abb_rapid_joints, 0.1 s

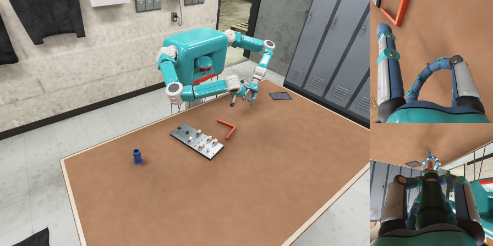R joints 66 41 -46 87 -66 75 75, 467 -48 245, -22 73 -64, -86 17 49, 28, tips 0 -22 122, 22 0 122, 0 19 123, -19 0 122. L joints 53 63 -69 119 -102 39 -115, 406 137 80, 16 -62 -77, -99 -10 -13, 0, tips 0 5 111, 83 0 119, 0 -6 111, -75 0 122. Torso joints 420. Base. Camera 1071 -954 895, -60 48 -65, 63 78 0
T_ROB_R: MoveAbsJ [66.3,40.8,-46.4,87.5,-66.1,74.8,75.2], vmax, fine, tool0;
T_ROB_R: g_MoveTo 27.6;
T_ROB_R: Set_thumb [0.0,-21.5,121.6];
T_ROB_R: Set_index [21.7,0.0,122.0];
T_ROB_R: Set_middle [0.0,19.5,122.9];
T_ROB_R: Set_ring [-19.3,0.0,121.9];
T_ROB_L: MoveAbsJ [52.8,63.4,-69.3,118.8,-101.9,39.5,-114.7], vmax, fine, tool0;
T_ROB_L: g_MoveTo 0.0;
T_ROB_L: Set_thumb [0.0,4.9,110.8];
T_ROB_L: Set_index [83.0,0.0,118.8];
T_ROB_L: Set_middle [0.0,-5.8,111.0];
T_ROB_L: Set_ring [-75.3,0.0,121.6];
Set_torso [419.6];
Set_base [0.0,0.0,0.0];

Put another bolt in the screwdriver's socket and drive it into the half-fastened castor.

T_ROB_R: MoveAbsJ [66.3,40.3,-46.3,86.9,-65.7,74.9,75.1], vmax, fine, tool0;
T_ROB_R: g_MoveTo 12.8;
T_ROB_R: Set_thumb [0.0,9.5,100.7];
T_ROB_R: Set_index [-21.3,-4.0,85.0];
T_ROB_R: Set_middle [1.0,-22.5,86.9];
T_ROB_R: Set_ring [21.7,-4.0,85.9];
T_ROB_L: MoveAbsJ [52.9,62.9,-69.4,118.9,-102.4,39.4,-115.1], vmax, fine, tool0;
T_ROB_L: Set_thumb [0.0,-0.8,106.5];
T_ROB_L: Set_index [84.8,0.0,117.6];
T_ROB_L: Set_middle [0.0,3.9,103.6];
T_ROB_L: Set_ring [-75.0,0.0,121.7];
